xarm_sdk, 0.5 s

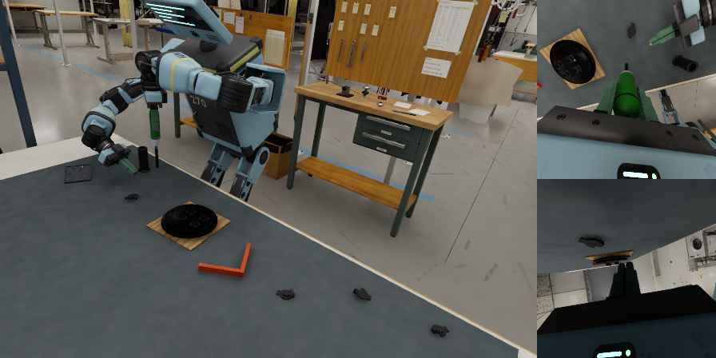R 473 -17 836, -23 85 -48, -96 -29 -5, 2. L 438 89 1050, 0 0 -100, -50 -86 0, 33. Base. Camera 1107 1060 1466, -73 -50 -47, -61 79 10
right.set_servo_cartesian([473.0, -17.2, 835.9, -173.9, 60.9, -67.9])
right.set_gripper_position(12)
left.set_servo_cartesian([437.8, 89.1, 1050.2, 179.7, 0.2, -30.3])
left.set_gripper_position(255)
base.move(0.0, 0.0, 0.0)

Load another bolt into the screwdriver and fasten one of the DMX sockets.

right.set_servo_cartesian([444.7, 65.3, 855.4, -176.6, 76.5, -71.8])
right.set_gripper_position(2)
left.set_servo_cartesian([437.3, 89.1, 1051.4, 179.7, 0.1, -30.3])
left.set_gripper_position(1)
